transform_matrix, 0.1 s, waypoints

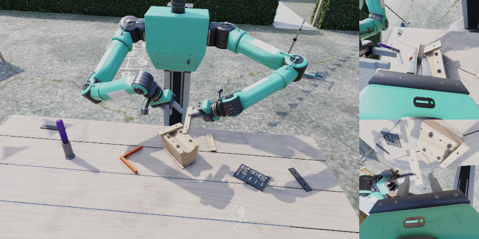R 521 34 1053, -27 60 -76, -37 -79 -49, 50. L 484 109 1015, -36 -77 -53, -28 63 -73, 12. Base. Camera 1412 95 1659, -81 -4 -59, -7 100 4
right matrix: 0.888 -0.375 -0.267 0.521 -0.153 -0.788 0.597 0.034 -0.434 -0.489 -0.757 1.053; gripper: 0.050
left matrix: -0.889 -0.282 -0.361 0.484 0.113 0.627 -0.770 0.109 0.444 -0.726 -0.526 1.015; gripper: 0.012
base: 0.000 0.000 0.000

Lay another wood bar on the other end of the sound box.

right matrix: 0.890 -0.373 -0.263 0.519 -0.151 -0.785 0.601 0.052 -0.430 -0.495 -0.755 1.040
left matrix: -0.888 -0.277 -0.368 0.487 0.137 0.603 -0.786 0.097 0.439 -0.748 -0.497 1.021; gripper: 0.001
